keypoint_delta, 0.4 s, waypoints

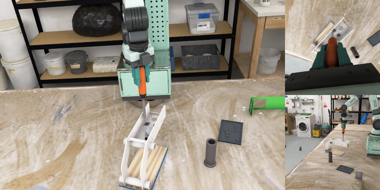R -41 487 868, 0 100 -1, 83 1 56, 29. Camera 1579, -4 54 84, 100 8 0

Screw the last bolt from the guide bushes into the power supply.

R500502477523499515475499483
